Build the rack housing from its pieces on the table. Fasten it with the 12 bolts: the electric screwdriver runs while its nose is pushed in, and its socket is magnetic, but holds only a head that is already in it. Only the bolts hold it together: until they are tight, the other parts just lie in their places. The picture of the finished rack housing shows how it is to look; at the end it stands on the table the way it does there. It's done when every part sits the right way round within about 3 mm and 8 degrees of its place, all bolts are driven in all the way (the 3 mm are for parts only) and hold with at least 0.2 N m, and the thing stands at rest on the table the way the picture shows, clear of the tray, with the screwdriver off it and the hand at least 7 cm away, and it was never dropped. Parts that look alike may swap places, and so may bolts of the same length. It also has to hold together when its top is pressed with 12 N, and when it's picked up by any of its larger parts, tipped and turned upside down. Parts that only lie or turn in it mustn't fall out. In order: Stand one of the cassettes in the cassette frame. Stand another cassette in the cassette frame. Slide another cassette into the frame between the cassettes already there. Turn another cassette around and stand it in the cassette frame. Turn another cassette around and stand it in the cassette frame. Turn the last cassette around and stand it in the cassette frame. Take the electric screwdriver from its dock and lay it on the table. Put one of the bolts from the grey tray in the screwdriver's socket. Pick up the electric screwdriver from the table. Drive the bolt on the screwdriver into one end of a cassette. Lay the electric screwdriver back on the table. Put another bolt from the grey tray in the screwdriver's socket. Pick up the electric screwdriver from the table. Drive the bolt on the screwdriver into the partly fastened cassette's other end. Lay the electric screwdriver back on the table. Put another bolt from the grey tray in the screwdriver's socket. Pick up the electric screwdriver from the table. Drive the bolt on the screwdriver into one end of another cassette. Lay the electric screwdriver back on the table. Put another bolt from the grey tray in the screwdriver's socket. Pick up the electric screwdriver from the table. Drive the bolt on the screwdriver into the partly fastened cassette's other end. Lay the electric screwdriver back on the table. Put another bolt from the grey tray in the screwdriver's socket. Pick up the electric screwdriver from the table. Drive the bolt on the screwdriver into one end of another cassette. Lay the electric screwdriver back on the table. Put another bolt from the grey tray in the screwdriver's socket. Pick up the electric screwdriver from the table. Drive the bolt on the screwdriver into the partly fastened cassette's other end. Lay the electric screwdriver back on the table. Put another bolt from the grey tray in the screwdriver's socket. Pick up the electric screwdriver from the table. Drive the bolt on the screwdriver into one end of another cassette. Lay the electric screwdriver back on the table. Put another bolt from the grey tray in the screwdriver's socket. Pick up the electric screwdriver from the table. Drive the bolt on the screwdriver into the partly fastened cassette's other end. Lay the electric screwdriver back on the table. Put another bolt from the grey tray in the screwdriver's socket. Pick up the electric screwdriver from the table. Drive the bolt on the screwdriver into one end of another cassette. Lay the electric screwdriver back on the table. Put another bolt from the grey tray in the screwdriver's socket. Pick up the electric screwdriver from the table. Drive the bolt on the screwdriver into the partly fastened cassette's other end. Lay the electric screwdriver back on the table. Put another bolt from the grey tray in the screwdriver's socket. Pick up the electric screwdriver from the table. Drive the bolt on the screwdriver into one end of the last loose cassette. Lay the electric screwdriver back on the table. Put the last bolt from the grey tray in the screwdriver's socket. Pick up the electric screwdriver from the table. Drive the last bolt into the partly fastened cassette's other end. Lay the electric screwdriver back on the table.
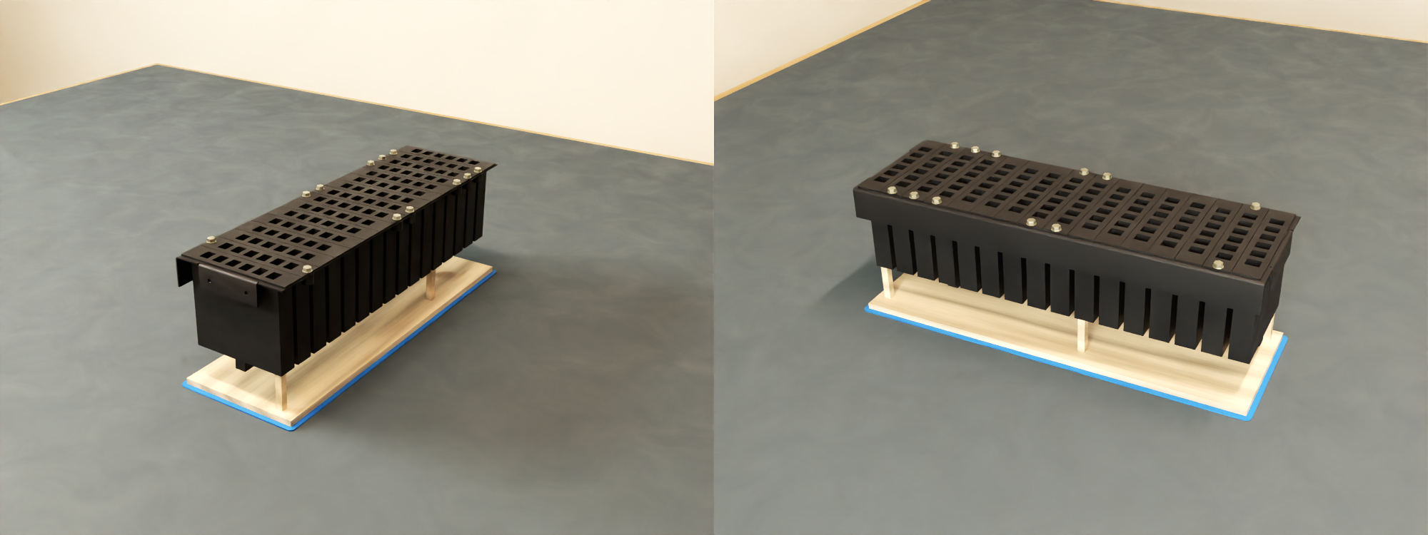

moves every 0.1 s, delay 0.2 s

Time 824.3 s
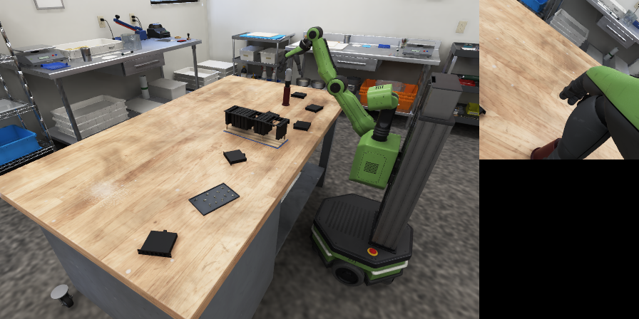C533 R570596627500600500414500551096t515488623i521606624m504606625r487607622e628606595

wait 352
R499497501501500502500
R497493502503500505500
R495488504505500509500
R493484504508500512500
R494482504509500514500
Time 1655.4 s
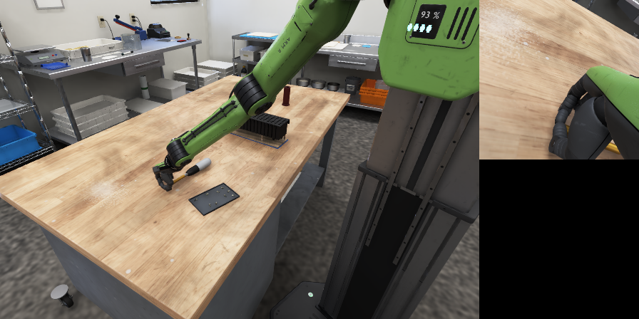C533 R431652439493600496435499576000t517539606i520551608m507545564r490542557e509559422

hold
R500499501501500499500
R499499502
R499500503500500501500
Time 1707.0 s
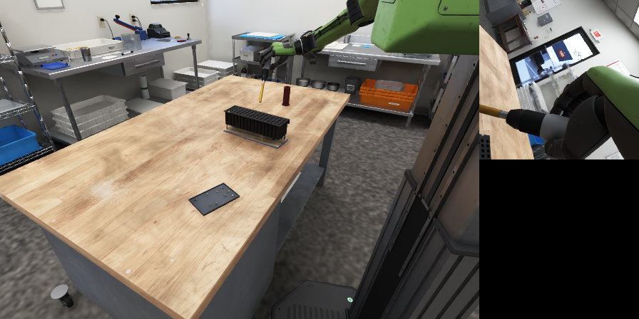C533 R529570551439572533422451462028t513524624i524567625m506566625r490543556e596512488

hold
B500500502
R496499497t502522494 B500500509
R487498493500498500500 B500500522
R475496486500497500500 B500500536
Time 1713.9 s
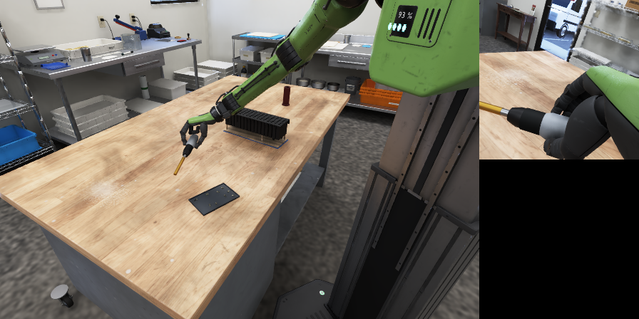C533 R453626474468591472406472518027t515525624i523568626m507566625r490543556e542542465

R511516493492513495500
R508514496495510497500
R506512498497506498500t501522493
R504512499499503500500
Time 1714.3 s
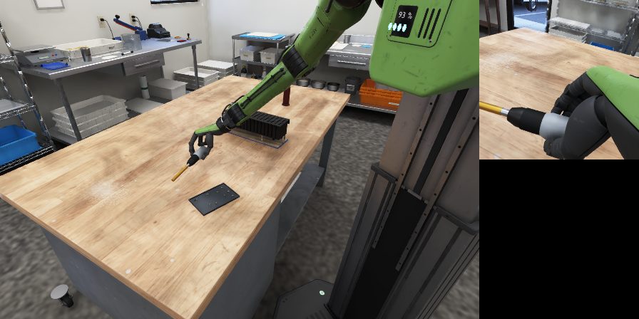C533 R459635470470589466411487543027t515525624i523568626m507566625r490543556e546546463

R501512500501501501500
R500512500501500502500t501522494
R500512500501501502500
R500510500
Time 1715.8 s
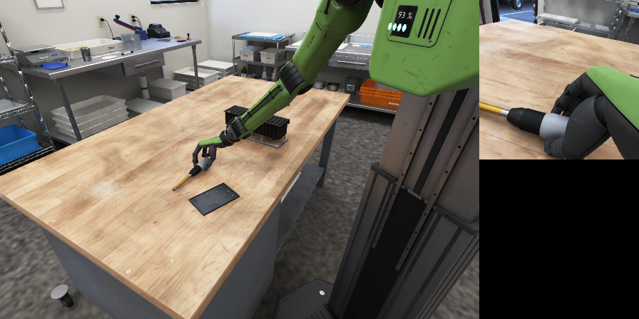C533 R461646469466588467414486549028t515524624i523568625m507566625r490543556e543556453

Rt500499500i500501500m500501500
Rt500498500i499502500m500503500
Rt501498500i500504500m500504500
Rt501498500
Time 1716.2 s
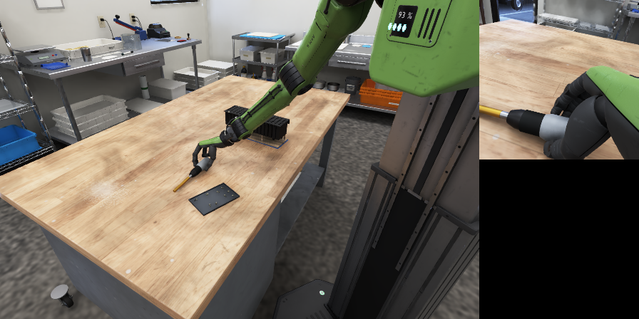C533 R461646469466588467414486550031t514522625i523569626m507567626r490543556e543556453

hold
Ri500501500
Rt500498500i500503500m500505500r500498504
R500500499r500497506
R500499499t500496500i500505500m500506500r500498507
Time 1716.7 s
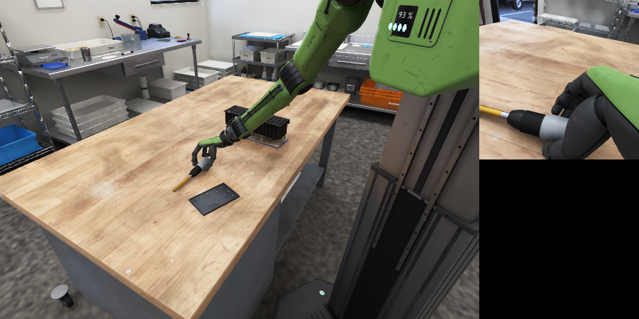C533 R461646469466588467414486550037t515520625i523573626m507571626r490543556e543556453

R500497499r500500503
R500495500500499500500t500495500i500504500m500504500r500500503
R499492500r500500504
R499488500499499499500
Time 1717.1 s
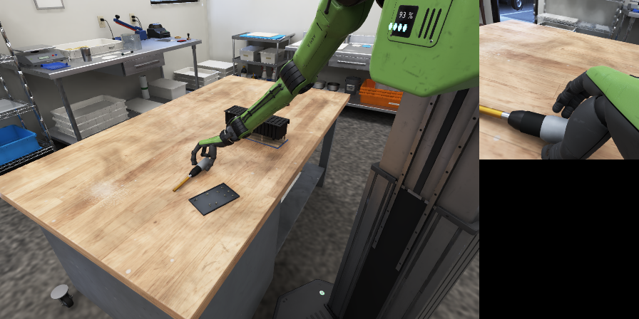C533 R461645469467588467414486549047t515516625i523578626m507578626r490540563e544555454

R499483500499499498500r500500502
R500479500499499497500
R500477500499499497500
R500480500499500497500
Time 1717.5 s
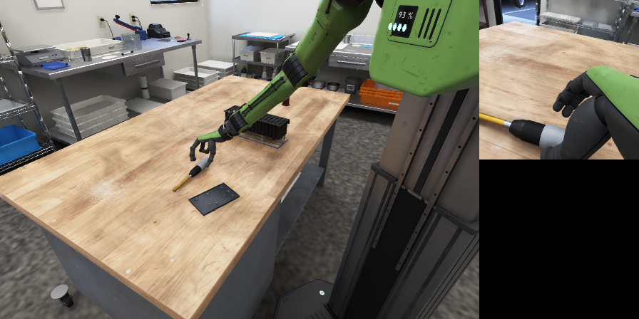C533 R460640469469589465413488548052t515513625i523580626m507580626r490540566e546551458

R500489500499500498500
hold
hold
hold
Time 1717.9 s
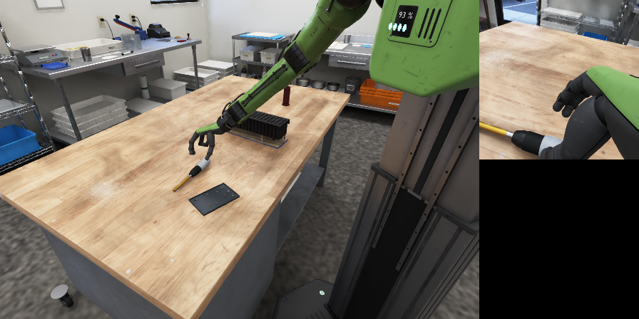C533 R461633469472589464413492548052t515513625i523580626m507580626r490540566e547543465

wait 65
Rt500498500i500503500m499498498
Rt500492501i498511501m498484492
Rt500483500i495517500m499470475
Rt500479499i494517499m500469459
Rt500483498i494513498m499482460
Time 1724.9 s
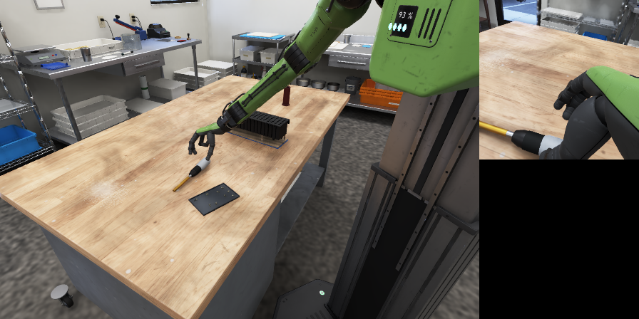C533 R461633469472589464413492548055t515508625i522587627m506569620r490540566e547543465

Ri494510497m500494479
Rm501499491
Rm501499496
hold
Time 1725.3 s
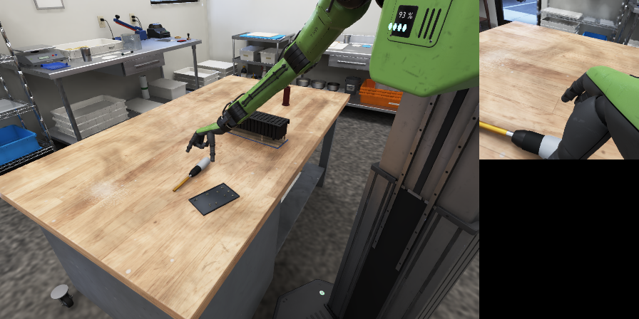C533 R461633469472589464413492548070t515489623i516604624m505544578r490540566e547543465

hold
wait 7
R503499500500498500500t500510502i499489502
R512498501502493499500t500516501i499482497
R523497502505487498500t500515498i500484496
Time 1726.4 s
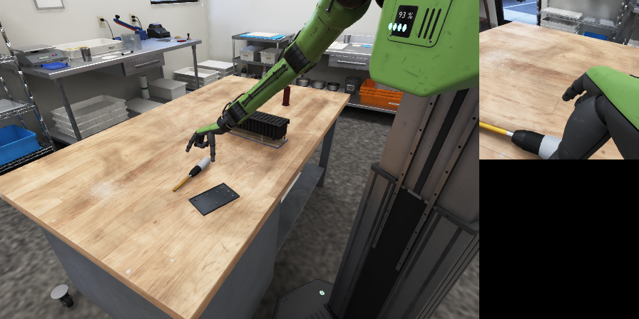C533 R461633469472589464413492548071t515488623i516605624m506543574r490540566e547543465

R536497504507480497500t500511494i500487487
R545497504508475496500t500511487i501489486
R547497505508474496500t501510485i502490489
R545497504507476496500t501511488i502490495
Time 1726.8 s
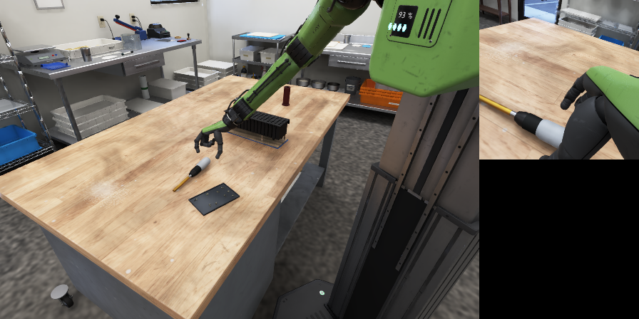C533 R470633470482592466405492530043t515506622i515584619m506543574r490540566e550538469

R542500504506480497500t501511494i501491499
R537502503504484498500t501510498i501488500
R528502503503489499500t501510500i501493500
R518501502502493499500t501507500i501495500
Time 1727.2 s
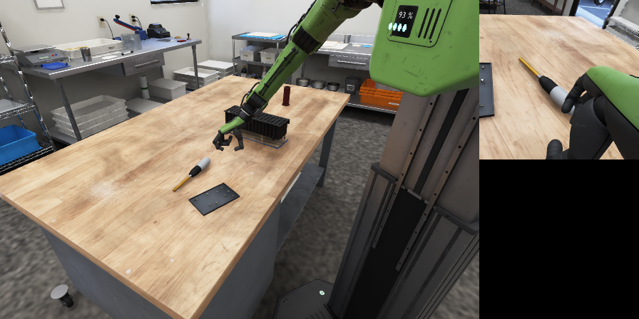C533 R490633472498596473400496495022t516520607i517570608m506543574r490540566e554529474

Ri501497500
R502500499500499500500t500501500i500498500
Rt500498499i501495498m500501499r500500498
Rt500501498i501494497m500500497r500500497
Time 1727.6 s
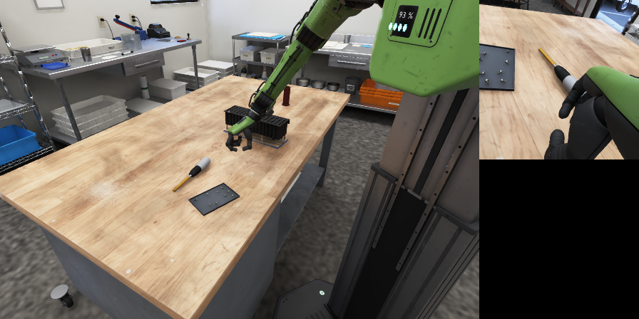C533 R499634473502597476401498483008t517530607i518562608m506543574r490540566e557527475

Rt500503498m500500497r500500497
R499499499i500497499m500500497r500500497 B500500504
R496498496501499500500t501503499m500500497r500500497 B500500515
R490496489501497501500t500501502i499505503m500500502r500500503 B500500529
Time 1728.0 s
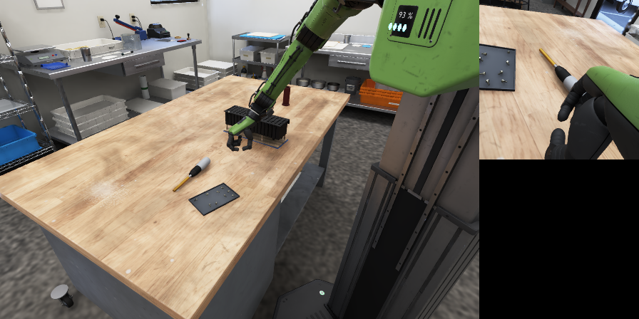C533 R499634473502597476402497483004t517531605i519556605m507543572r490540564e557528475

R485494483501496501500t500501501m500499503 B500500542
R484493479501496501500t500500502i499504502m500500504r500500504 B500500553
R487493479501496501500 B500500562
R490493482500496502500 B500500569
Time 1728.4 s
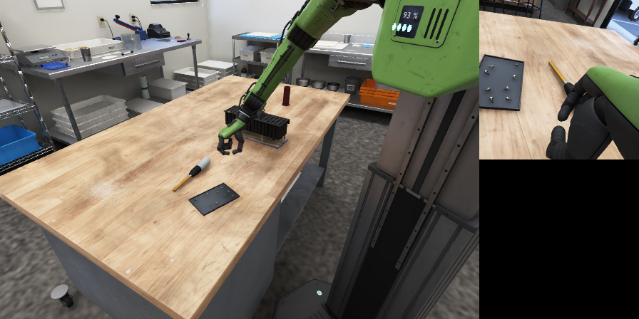C533 R488632462503597477404497472003t518533606i518559608m507543572r490540565e546526473

R493495485500497502500 B500500573
R495496488500498501500 B500500576
R497497492 B500500576
R499498496500499500500 B500500573
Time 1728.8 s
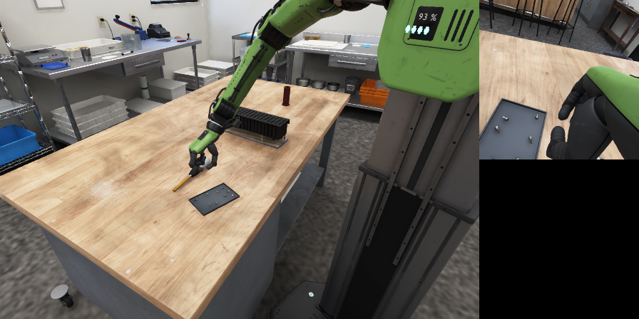C533 R467630431507597479414495448004t518533607i518560608m507543574r490540566e523525462

R501500501 B500500568
R502502507500501500500 B500500560
R502504512500502499500 B500500550
R502505516500503499500 B500500539
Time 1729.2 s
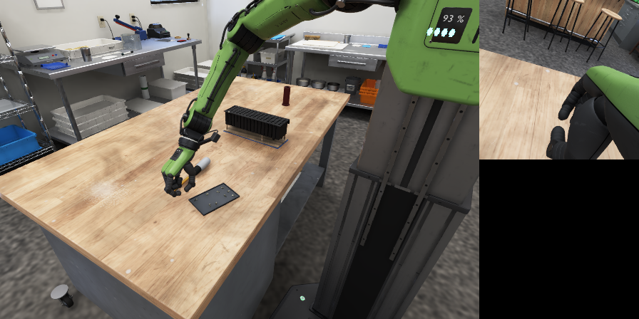C533 R455629401511598481429495430004t518533607i518560608m507543574r490540566e503524445

R501506520500504499500 B500500526
R501507524500504498500 B500500513
R502507526500505498500
R502506523500504498500
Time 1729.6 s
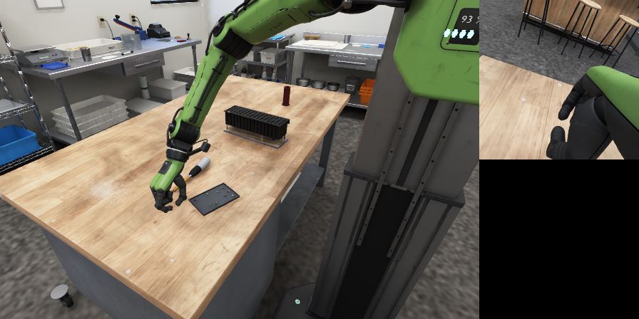C533 R452631391514597482435496424004t518533607i518560608m507543574r490540566e496525435

R502504515500503499500
R501502507
hold
R500500501
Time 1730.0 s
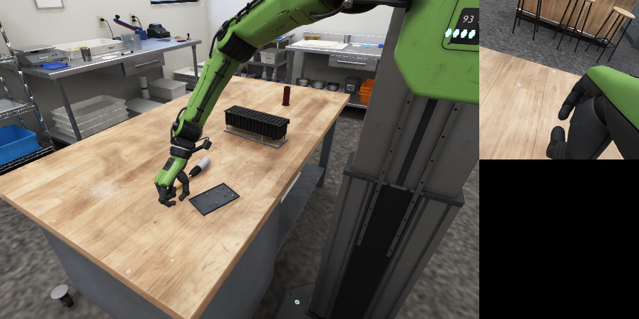C533 R453633399516597481431497428004t518533607i518560608m507543574r490540566e498527435

hold
hold
R500499499
hold
